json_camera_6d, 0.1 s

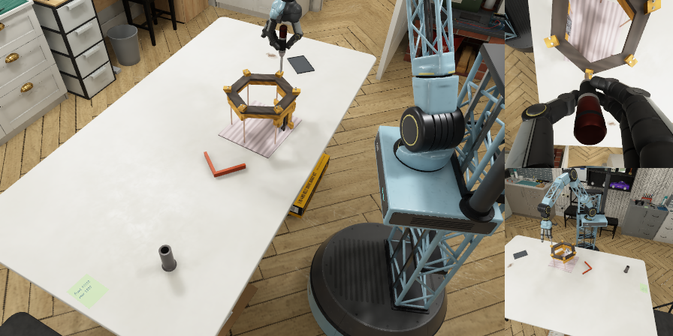R 122 -497 1570, -4 68 74, -91 -32 25, 15, tips 0 -23 174, 30 11 175, 0 15 177, -30 95 176. Base. Camera 1154, 0 -68 -73
{"arm": {"position": [0.122, -0.497, 1.570], "rotation": [-0.405, 0.662, -0.630, -0.913, -0.323, 0.248], "gripper": 0.015, "thumb": [0.000, -0.023, 0.174], "index": [0.030, 0.011, 0.175], "middle": [0.000, 0.015, 0.177], "ring": [-0.030, 0.095, 0.176]}, "base": [0.000, 0.000, 0.000]}

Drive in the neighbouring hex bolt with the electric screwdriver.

{"arm": {"position": [0.121, -0.494, 1.573], "rotation": [-0.405, 0.662, -0.630, -0.913, -0.324, 0.248], "gripper": 0.001, "thumb": [0.000, -0.004, 0.167], "index": [0.030, -0.001, 0.171], "middle": [0.000, -0.005, 0.169], "ring": [-0.030, 0.095, 0.176]}, "base": [0.000, 0.000, 0.000]}
